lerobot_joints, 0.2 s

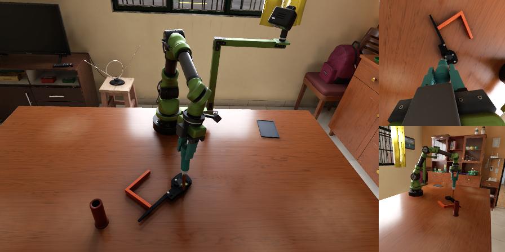R joints -9 19 5 86 -37 86 50, 442 66 228, 8 -15 -99, -85 -53 1, 37. Camera 1037 26 797, -79 7 -61, 4 100 5
{"j1.pos": -9.4, "j2.pos": 19.5, "j3.pos": 4.8, "j4.pos": 86.1, "j5.pos": -36.5, "j6.pos": 85.9, "j7.pos": 50.0, "grip.pos": 39}

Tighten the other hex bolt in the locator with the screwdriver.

{"j1.pos": -8.6, "j2.pos": 18.7, "j3.pos": 5.4, "j4.pos": 86.9, "j5.pos": -35.1, "j6.pos": 84.3, "j7.pos": 47.7, "grip.pos": 29}
